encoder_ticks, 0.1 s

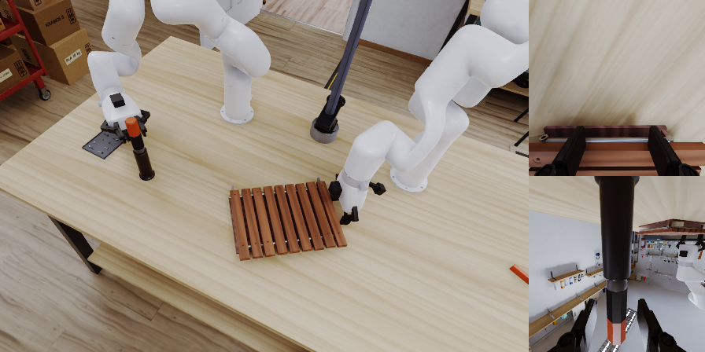R joints -19 38 -42 124 79 120 18, 438 -480 151, 54 84 0, -84 54 0, 52. L joints 39 -8 -7 161 -3 27 -20, 325 159 50, 1 0 -100, 82 58 1, 76. Camera 958 134 887, -59 -21 -78, -42 90 8
1831,2480,1574,3462,2949,3414,2251,52,2495,1960,1970,3876,2019,2350,1822,76

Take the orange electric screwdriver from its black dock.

1857,2461,1583,3486,2970,3389,2257,52,2495,1959,1970,3876,2020,2350,1821,76
